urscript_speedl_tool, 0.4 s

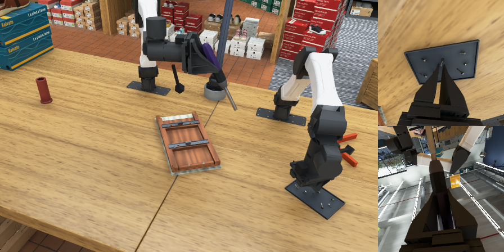R 90 406 848, 98 -6 -19, 19 -1 98, 27. L 408 696 662, 0 100 0, 30 0 -95, 9. Camera 725, 2 59 81, 100 -3 0

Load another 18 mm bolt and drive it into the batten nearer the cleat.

speedl(in_tool([0.000, 0.000, 0.000, 0.00, 0.00, 0.00]), a=5) # right
rq_move(198) # right
speedl(in_tool([-0.003, 0.007, 0.023, 0.00, 0.00, 0.00]), a=5) # left
rq_move(226) # left
